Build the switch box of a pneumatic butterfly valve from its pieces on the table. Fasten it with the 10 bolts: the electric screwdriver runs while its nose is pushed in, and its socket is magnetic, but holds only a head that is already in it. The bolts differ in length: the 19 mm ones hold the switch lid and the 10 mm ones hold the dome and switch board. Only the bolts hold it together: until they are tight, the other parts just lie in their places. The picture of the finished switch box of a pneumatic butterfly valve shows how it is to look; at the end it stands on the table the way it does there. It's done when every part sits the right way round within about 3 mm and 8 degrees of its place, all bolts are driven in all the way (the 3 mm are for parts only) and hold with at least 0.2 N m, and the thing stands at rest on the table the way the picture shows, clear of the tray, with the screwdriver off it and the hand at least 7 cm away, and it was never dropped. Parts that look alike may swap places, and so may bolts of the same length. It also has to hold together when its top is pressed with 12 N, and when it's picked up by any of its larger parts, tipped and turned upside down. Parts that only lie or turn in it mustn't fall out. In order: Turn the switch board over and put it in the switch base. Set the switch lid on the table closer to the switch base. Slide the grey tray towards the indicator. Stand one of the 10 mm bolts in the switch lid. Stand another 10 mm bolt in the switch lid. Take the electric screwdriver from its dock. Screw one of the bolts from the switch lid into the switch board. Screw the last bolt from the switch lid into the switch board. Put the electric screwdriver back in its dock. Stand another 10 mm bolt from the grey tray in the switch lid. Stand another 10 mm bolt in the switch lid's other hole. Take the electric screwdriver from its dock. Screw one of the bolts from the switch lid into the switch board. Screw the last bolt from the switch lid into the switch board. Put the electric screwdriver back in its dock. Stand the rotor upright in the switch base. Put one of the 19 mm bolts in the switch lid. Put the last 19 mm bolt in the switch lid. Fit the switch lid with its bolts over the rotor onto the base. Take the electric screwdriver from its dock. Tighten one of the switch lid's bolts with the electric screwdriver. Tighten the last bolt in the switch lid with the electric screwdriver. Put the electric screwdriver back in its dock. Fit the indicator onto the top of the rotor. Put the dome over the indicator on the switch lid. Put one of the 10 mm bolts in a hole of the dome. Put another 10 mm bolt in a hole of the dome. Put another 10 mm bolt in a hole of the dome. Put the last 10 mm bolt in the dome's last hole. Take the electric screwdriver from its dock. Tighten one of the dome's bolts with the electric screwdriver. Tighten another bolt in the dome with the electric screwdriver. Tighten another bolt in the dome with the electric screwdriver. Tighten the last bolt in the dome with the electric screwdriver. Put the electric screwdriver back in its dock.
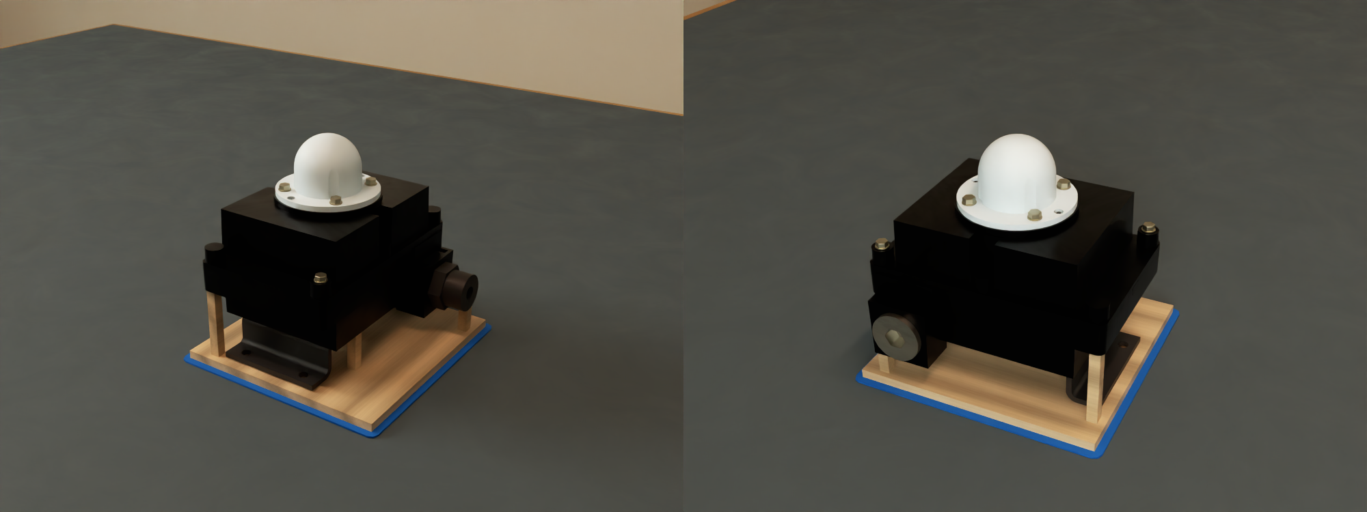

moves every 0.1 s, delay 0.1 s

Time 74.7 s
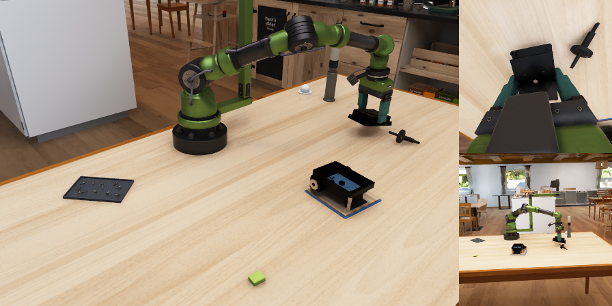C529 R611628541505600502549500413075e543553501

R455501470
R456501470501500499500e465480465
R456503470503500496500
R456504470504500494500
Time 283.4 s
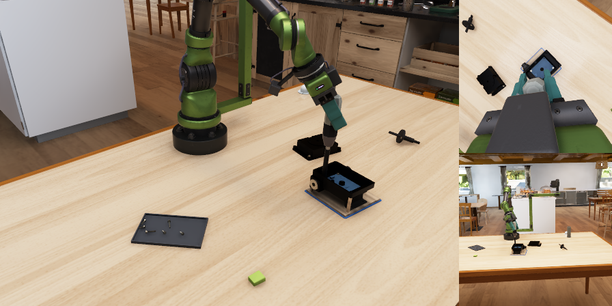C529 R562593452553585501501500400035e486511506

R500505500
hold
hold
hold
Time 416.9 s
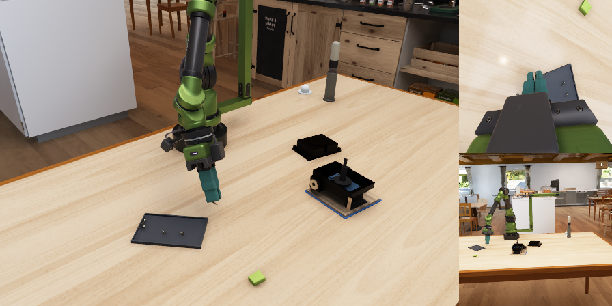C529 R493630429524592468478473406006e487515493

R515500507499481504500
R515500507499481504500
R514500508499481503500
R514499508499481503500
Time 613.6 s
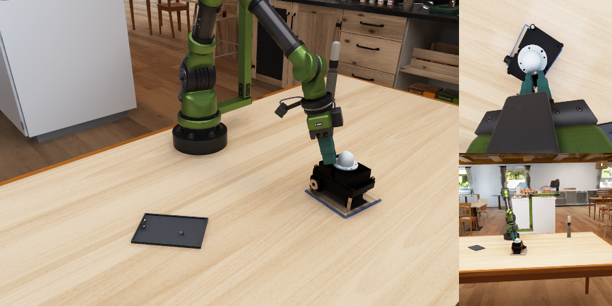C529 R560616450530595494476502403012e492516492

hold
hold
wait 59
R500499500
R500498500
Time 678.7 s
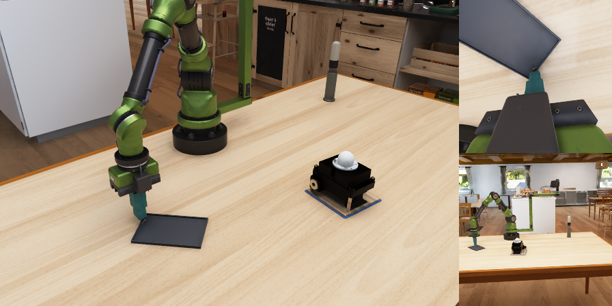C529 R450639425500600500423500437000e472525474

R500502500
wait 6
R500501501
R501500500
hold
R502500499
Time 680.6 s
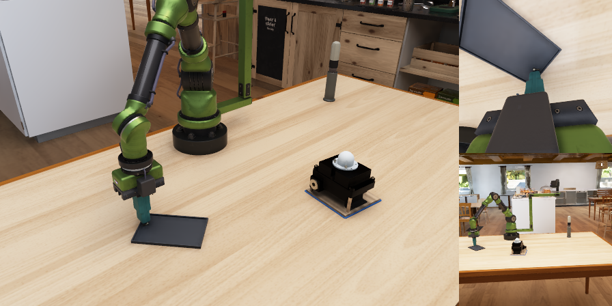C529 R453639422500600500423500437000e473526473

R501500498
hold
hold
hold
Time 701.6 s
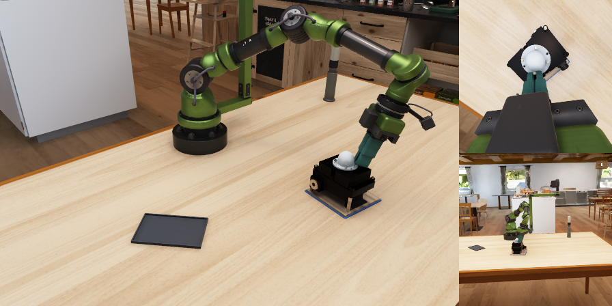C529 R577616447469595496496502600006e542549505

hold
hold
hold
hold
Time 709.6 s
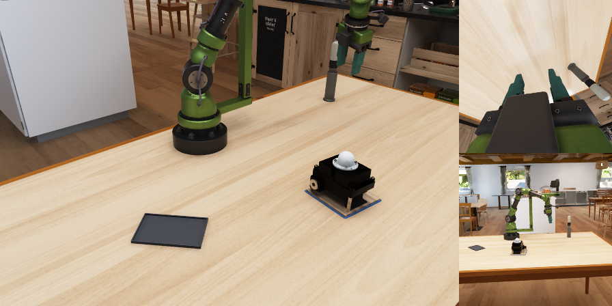C529 R589588546504597524446482582052e511517525

R506490552504493492500e502501501
R506491553504493492500
R508491552504493491500e507504504
R507492554504493491500
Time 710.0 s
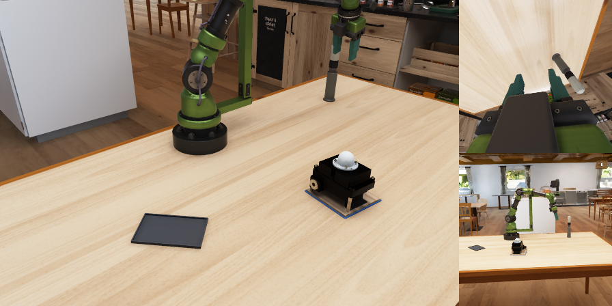C529 R592583568512595530435484574052e512518526

R507492553503493491500e512508506
R507493554503493492500e516510506
R508492552503493491500e519513507
R507493552503493491500e519515509
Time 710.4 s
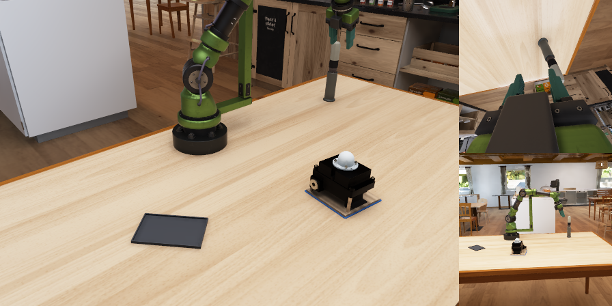C529 R595580592520591536426490566052e517521529

R506495549503494491500e520516511
R506497543502495492500e518517512
R506499535502496494500e516516511
R504501524501497496500
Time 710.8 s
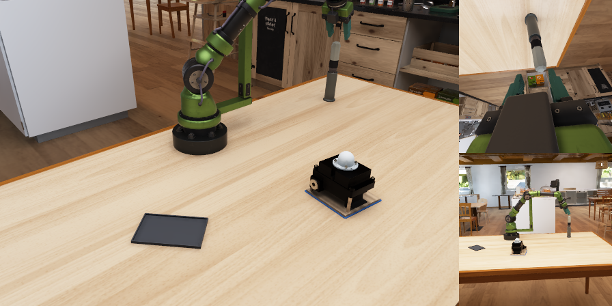C529 R597578613527587542419497559052e525528534

R503502513501498497500e507507503
R501501506
R501501501
hold
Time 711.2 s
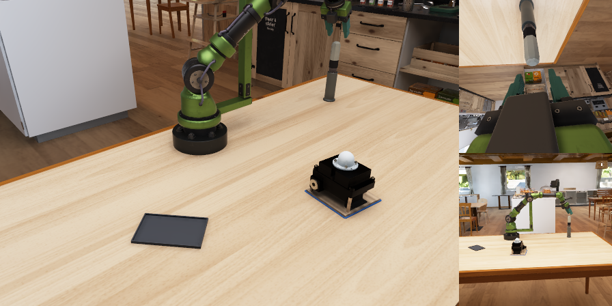C529 R598578620530585544417500556052e529532537

hold
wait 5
R500501500
R500504500
R500508500
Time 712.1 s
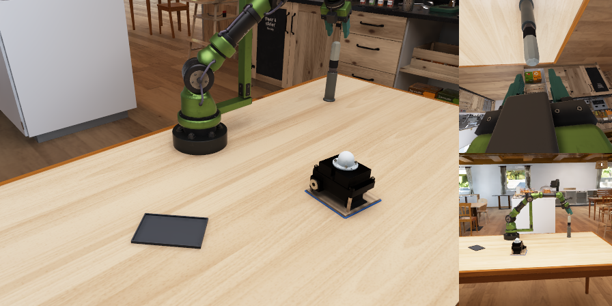C529 R598578620530585544417500556052e529532537

R500515500
R501521499
R501528499
R501530499
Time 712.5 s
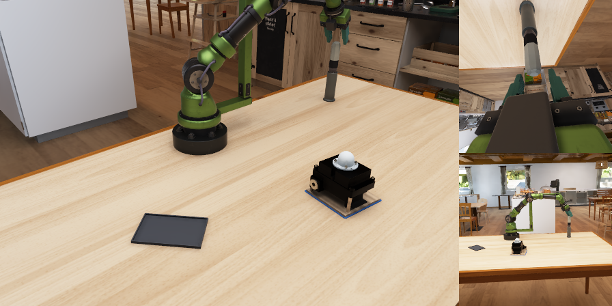C529 R598586620530585544417500556052e530533536

R501529500
R501525500
R500520500
R500514500e505505498
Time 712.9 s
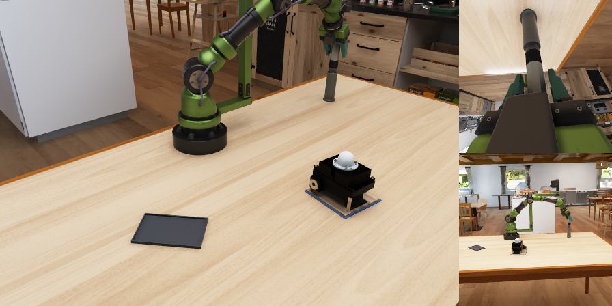C529 R599597620530585544417500556052e532535536

R500508500
R500504500
hold
hold
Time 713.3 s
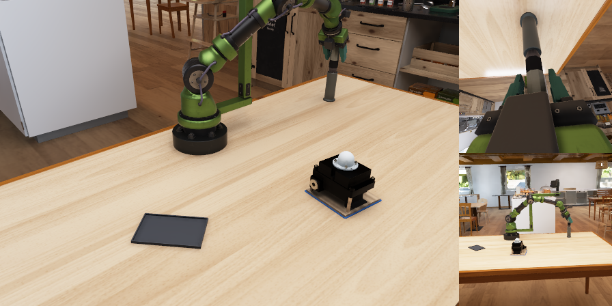C529 R599601620530585544417500556052e533536535

R500500500500500500460
R500500500500500500460
R500500500500500500460
R500500500500500500460
R500500500500500500464
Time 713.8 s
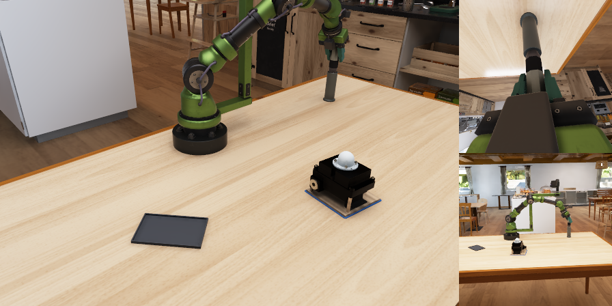C529 R599601620530585544417500556036e533536535

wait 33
R500499500
R500497500
R500494500
R500486500
R500477501
R499466501
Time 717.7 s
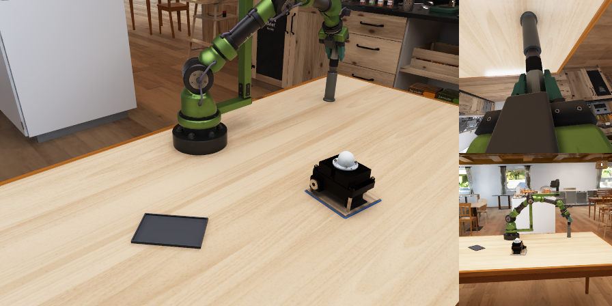C529 R599598620530585544417500556036e533536535

R498460501
R499457501
R500456499e496497504
R500459493498500501500
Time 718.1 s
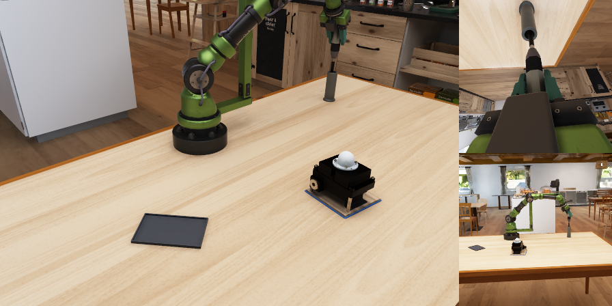C529 R598583620530585544417500556036e529532537

R498465486497500502500e499499500
R495475475494500504500
R493484463491500506500
R490491452489500507500
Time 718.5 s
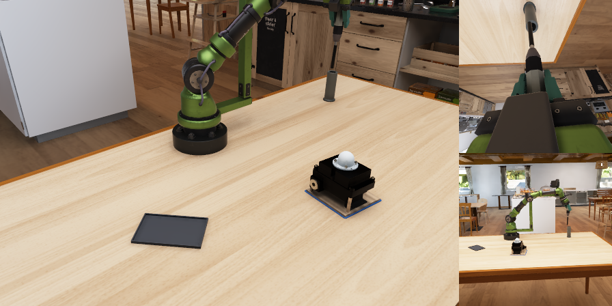C529 R597568614527588539417500556036e528531536

R489497445488500508500
R488500442488500509500
R488501441488500509500
R489501442489500508500
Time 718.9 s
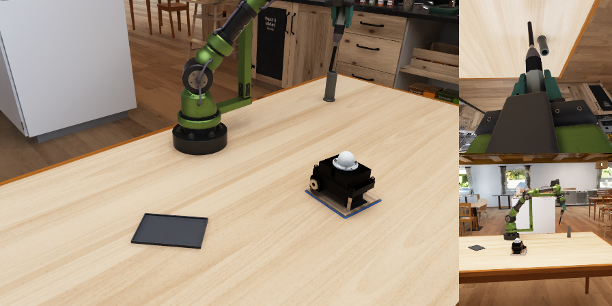C529 R593566592517596524417500556036e524526530

R489501443489500507500
R488501444490500507500
R488500444492500506500
R489501445494500505500
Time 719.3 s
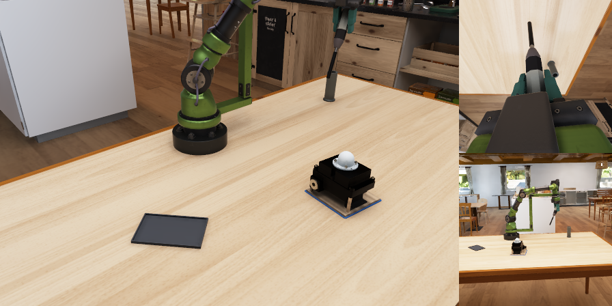C529 R589566568507599509417500556036e519522523

R489501445495500504500
R490502445496500503500
R491502444497500502500
R492503444
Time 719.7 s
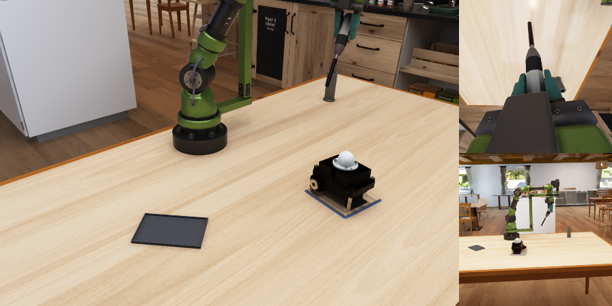C529 R584566545501600502417500556036e511517516

R491502445500501499500
R490501447502501498500
R490500449504500498500
R490500450505500497500
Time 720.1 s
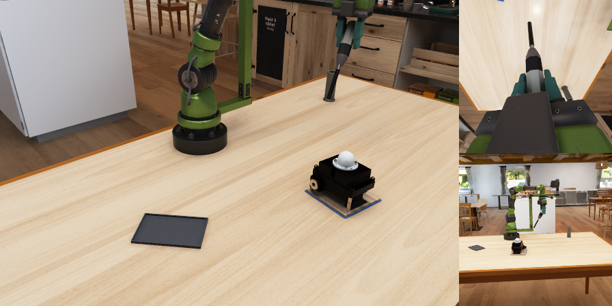C529 R581567521502600503417500556036e502514512

R490501450506500496500
R491502449507500494500
R492502449508500494500
R493502449509500493500e495503479
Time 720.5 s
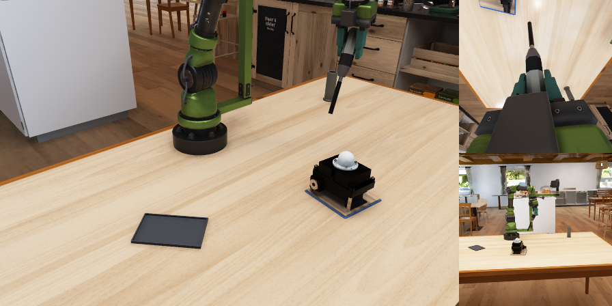C529 R577568499509599513417500556036e495513508

R494502450511500493500
R493503450512500492500
R493504452512500492500
R494505454511500492500
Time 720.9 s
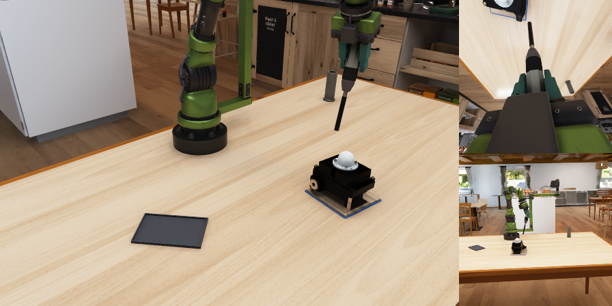C529 R574569478519594529417500556036e494515498

R495506460510500493500
R496508470507500495500
R497509480505501496500
R499508490
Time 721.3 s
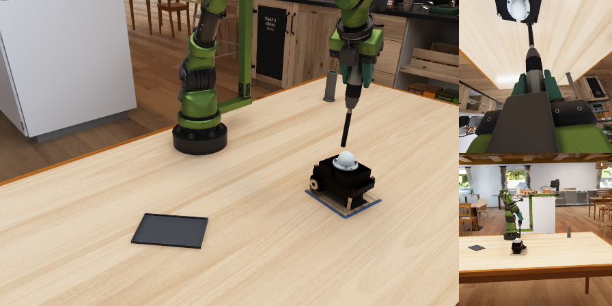C529 R572572461528586542417500556036e495520485

R499507497
R500504500
hold
hold
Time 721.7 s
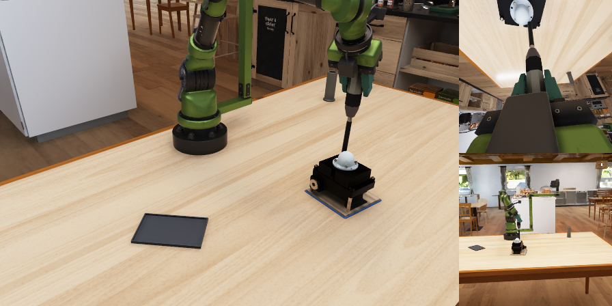C529 R571575458530585544418500557036e495522483

hold
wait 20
R501500500
R502501500
R502501500
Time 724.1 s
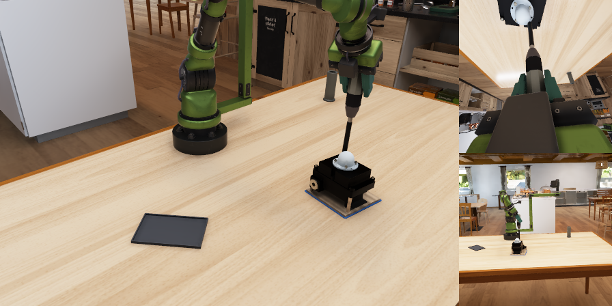C529 R572576458530585544418500557036e495522483

R501501500
R501502500
R501503500
R500503500
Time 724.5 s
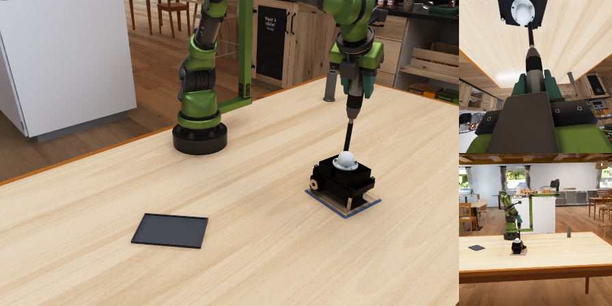C529 R572576458530585544418500557036e496522483

R500504499
R499505499
R499506500
hold
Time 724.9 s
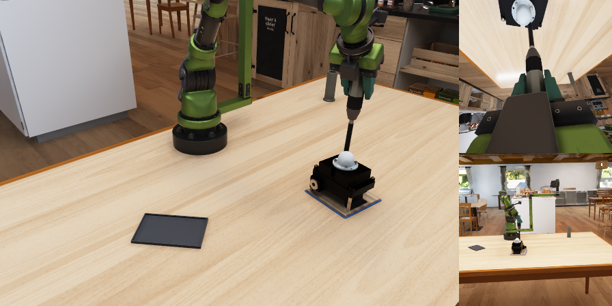C529 R572577458530585544418501557036e496522482

R499505501
hold
R500505501
hold
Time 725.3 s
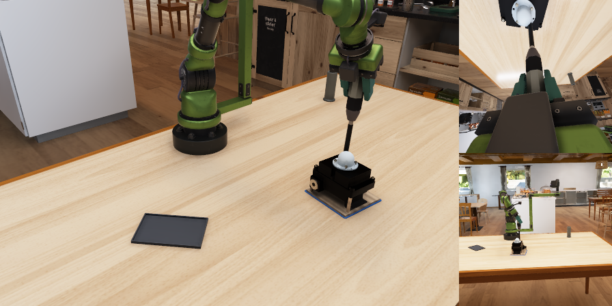C529 R572577458530585543418501557035e495522483

R500505500501499500500
hold
R500505500501500500500
hold
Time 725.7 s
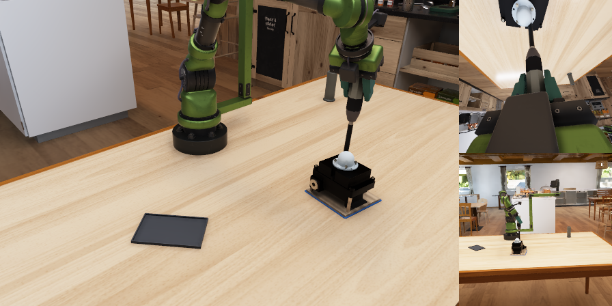C529 R572578458530585544417500556035e496522482

hold
hold
R500505500
hold
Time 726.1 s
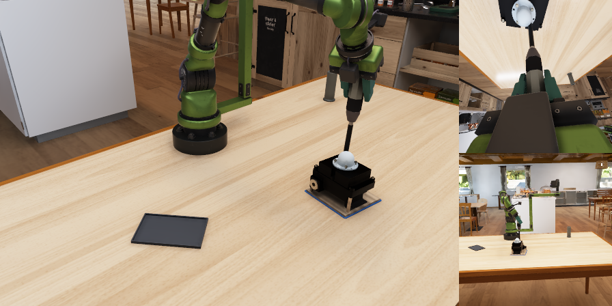C529 R572578458530585544417500556035e496522482

hold
hold
hold
hold
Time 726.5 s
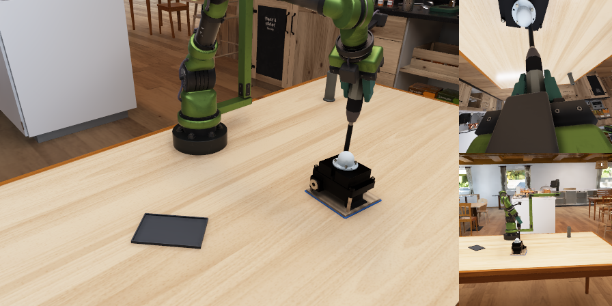C529 R572578457530585544417500556035e496522482

hold
R500505501
hold
hold
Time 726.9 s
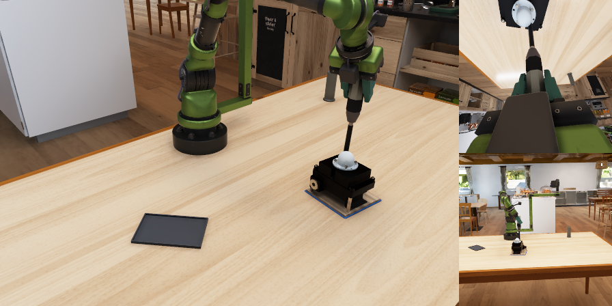C529 R572578458530585544417500556035e496522482

R500504501
hold
hold
hold
